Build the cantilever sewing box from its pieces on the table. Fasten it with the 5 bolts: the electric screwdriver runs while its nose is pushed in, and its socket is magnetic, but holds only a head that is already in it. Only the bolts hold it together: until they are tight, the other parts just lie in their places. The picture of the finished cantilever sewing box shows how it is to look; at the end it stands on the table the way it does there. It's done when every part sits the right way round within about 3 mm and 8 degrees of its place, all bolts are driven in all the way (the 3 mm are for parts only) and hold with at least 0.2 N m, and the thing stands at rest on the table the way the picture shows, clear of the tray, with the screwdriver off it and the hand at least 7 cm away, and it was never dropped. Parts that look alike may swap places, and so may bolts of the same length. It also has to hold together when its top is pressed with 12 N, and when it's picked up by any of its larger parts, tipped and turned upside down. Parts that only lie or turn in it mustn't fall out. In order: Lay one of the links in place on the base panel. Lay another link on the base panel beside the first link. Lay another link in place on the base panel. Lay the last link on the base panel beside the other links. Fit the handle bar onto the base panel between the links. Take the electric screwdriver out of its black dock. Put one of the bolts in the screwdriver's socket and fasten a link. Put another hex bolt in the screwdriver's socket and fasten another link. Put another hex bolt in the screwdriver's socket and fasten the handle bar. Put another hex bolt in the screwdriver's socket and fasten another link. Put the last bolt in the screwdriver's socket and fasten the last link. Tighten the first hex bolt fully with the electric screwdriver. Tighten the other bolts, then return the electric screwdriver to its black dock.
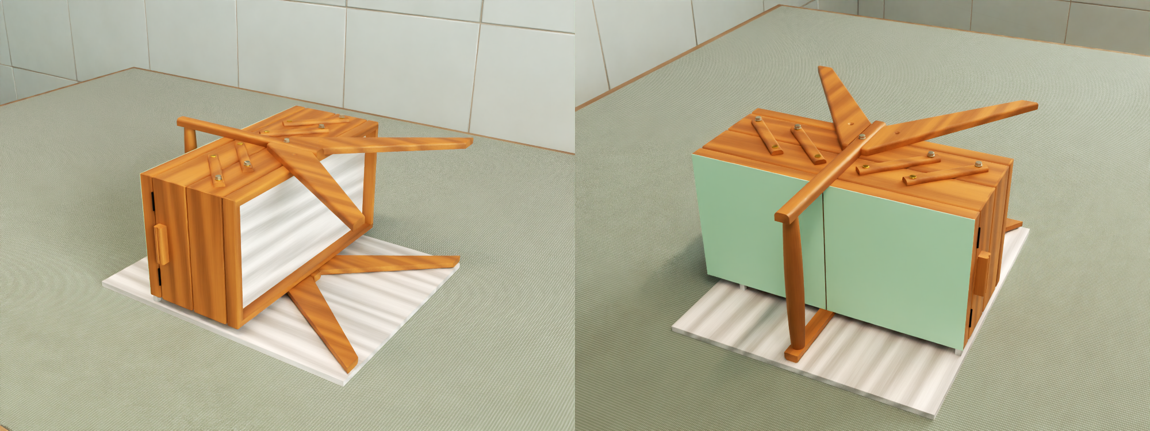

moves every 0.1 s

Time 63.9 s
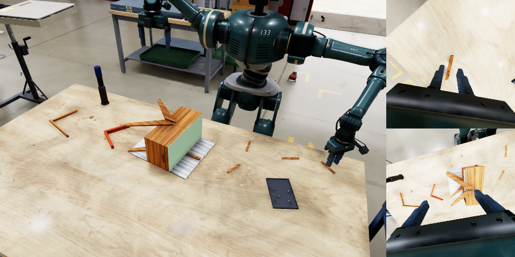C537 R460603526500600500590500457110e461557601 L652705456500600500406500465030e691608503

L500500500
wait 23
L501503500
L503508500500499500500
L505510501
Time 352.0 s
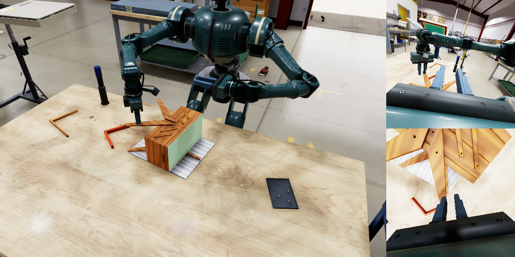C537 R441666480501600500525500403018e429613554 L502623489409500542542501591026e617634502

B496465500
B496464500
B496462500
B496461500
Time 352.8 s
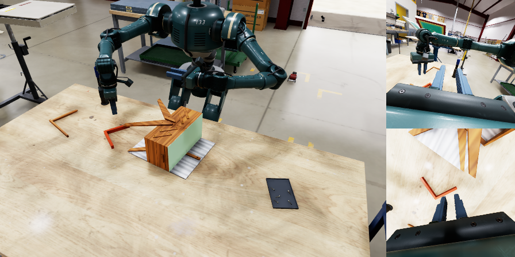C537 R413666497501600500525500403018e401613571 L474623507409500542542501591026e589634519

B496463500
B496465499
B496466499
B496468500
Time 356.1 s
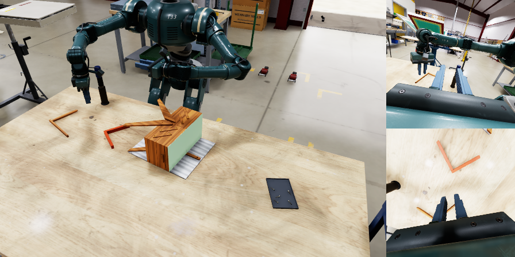C537 R379666518501600500525500403018e367613592 L440623527409500542542501591026e555634540

R497502501500503500500
R494503503500507500500
R491505505500512500500
R489506508500516500500
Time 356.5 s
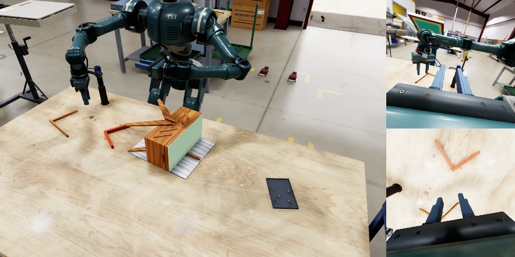C537 R377668519501600500514500401036e366614593 L440623527409500542542501591026e555634540

R487507510500518500500
R487507510500518500500
R487507509500518500500
R487508508500518500500
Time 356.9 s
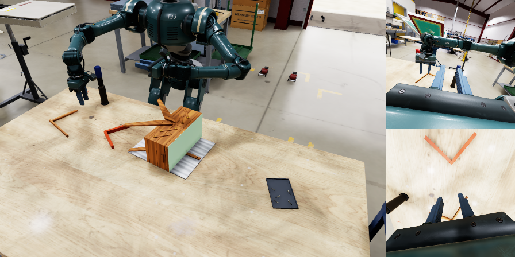C537 R371671523501600500487500401036e361615598 L440623527409500542542501591026e555634540

R486507508500518500500
R485506508500518500500
R485506509500517500500
R485507509500518500500
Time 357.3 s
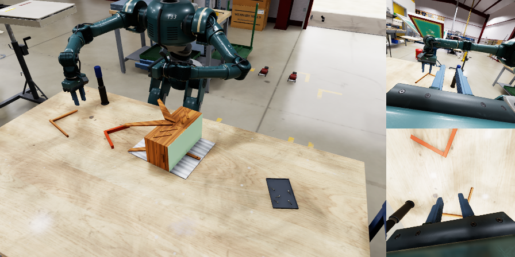C537 R365674527501600500460500408036e358617602 L440623527409500542542501591026e555634540

R486507509500518500500
R487507509500518500500
R487506509500518500500
R486506509500518500500
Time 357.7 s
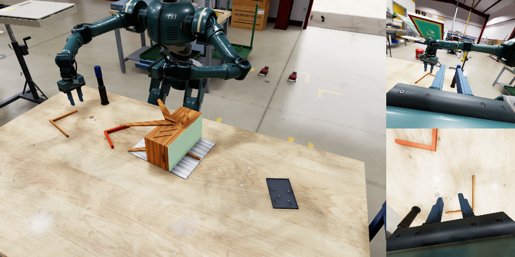C537 R359677531501600500436500423036e355619606 L440623527409500542542501591026e555634540

R486507508500518500500
R486507508500517500500
R486506508500517500500
R487506508500518500500
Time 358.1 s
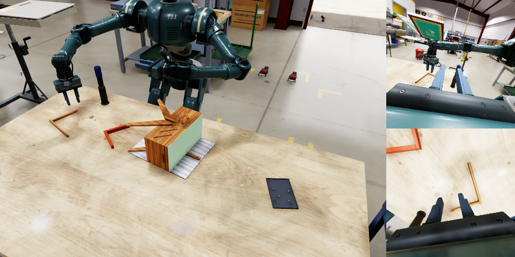C537 R353680535501600499418500443036e352620610 L440623527409500542542501591026e555634540

R487507509500518500500
R486507509500518500500
R487507509500518500500
R487507509500518500500
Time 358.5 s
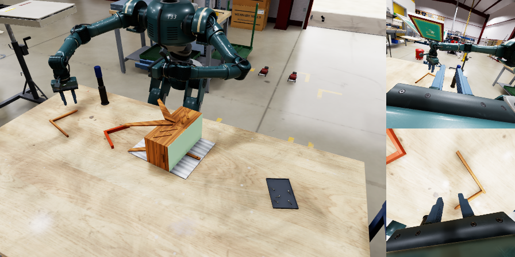C537 R347683539501600499405500468036e350621613 L440623527409500542542501591026e555634540

R486507509500518500500
R485507510501518500500
R486507510501518500500
R487506509500517500500
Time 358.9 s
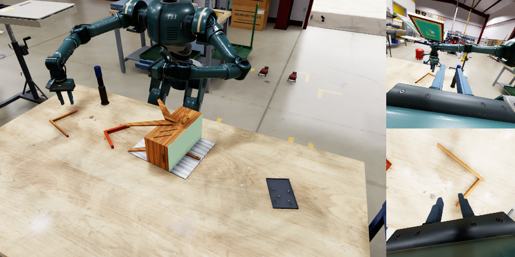C537 R341686543501600500400501496036e349623617 L440623527409500542542501591026e555634540

R486506508500517500500
R485507509500518500500
R486507508500518501500
R486506508500518501500
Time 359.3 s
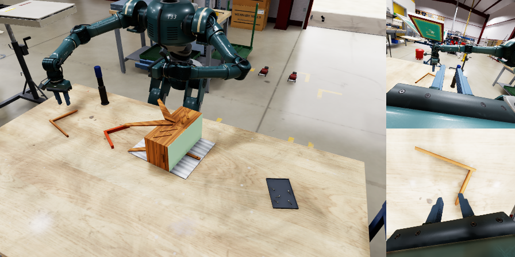C537 R335689546500600500403500523036e348624619 L440623527409500542542501591026e555634540

R487506509500518500500
R487507510500518500500
R487507509500518500500
R487507509500518500500
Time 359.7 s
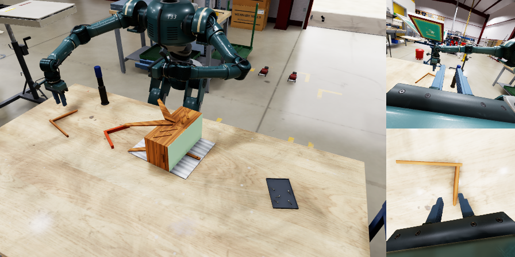C537 R330691550500600500411500546036e347625622 L440623527409500542542501591026e555634540

R488507509500517500500
R488509509500515500500
R492514506500510500500
R497518503500505500500
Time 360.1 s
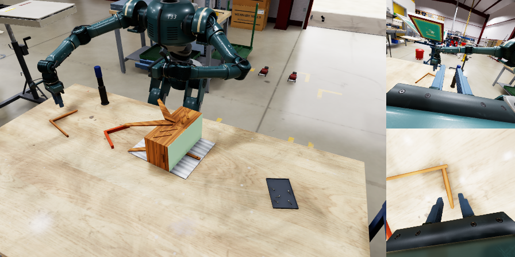C537 R324696554500600500426500567036e346626624 L440623527409500542542501591026e555634540

R500513501
hold
hold
hold
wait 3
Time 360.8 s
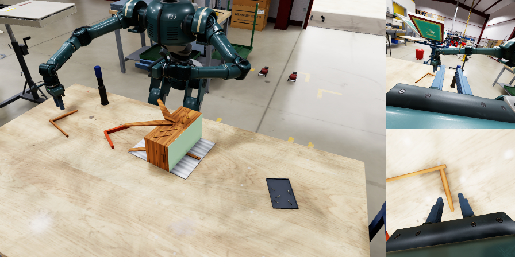C537 R324699554500600500427500568036e347628623 L440623527409500542542501591026e555634540

hold
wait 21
R502503501
R507509504
R512515508
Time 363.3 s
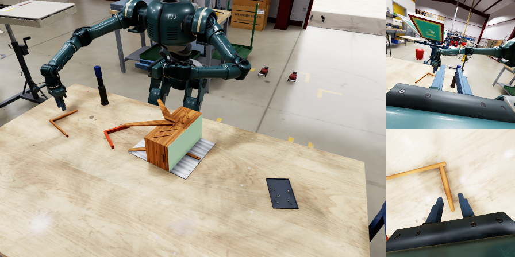C537 R326702555500600500427500568036e347629624 L440623527409500542542501591026e555634540

R517520512
R517522511
R510521507
R505517502
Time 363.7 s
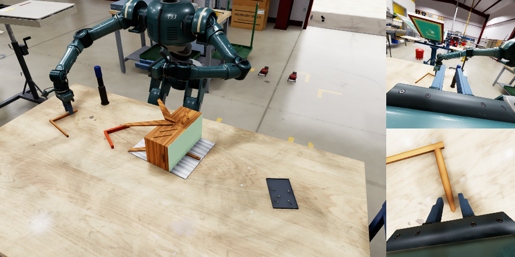C537 R332711559500600500427500568036e347632629 L440623527409500542542501591026e555634540

R502511500
R501505500
R500502501
hold
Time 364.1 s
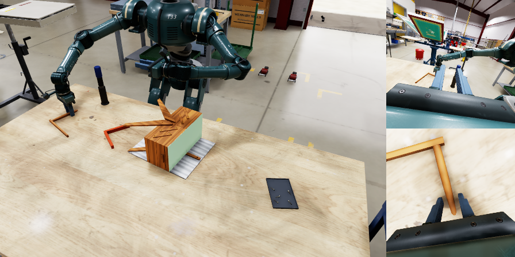C537 R332713559500600500427500568036e347633628 L440623527409500542542501591026e555634540

R500500500
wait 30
R500500500500500500464
hold
hold
hold
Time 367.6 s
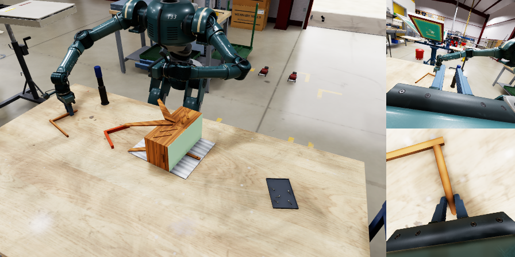C537 R332713559500600500427500568015e347633628 L440623527409500542542501591026e555634540

hold
hold
R500496500 L498500500500499499504
R500485499 L494499499501498496500
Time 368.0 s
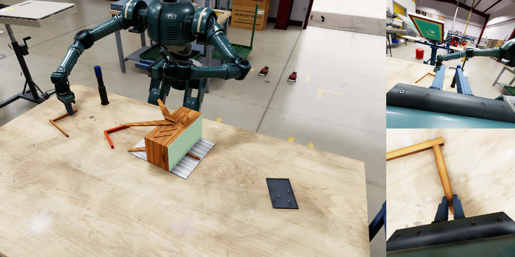C537 R332713559500600500427500568012e347633628 L440623527409501542542500591028e555634539

R502476496498499500500 L490498498502496492500
R511473489493495500500 L485497496502493489500
R518476484489492499500 L483497495502491487500
R521483479487491499500 L483496495503491486500
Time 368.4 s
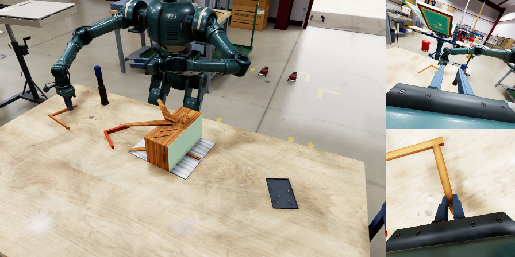C537 R336702555501600490422507563012e344629632 L434622526407514533532492594030e553627536

R522489477486490499500 L483496495504491485500
R523491476485489499500 L485497495503491485500
R524489477485489499500 L487497496503490485500
R527487478485489499500 L489496496503490485500
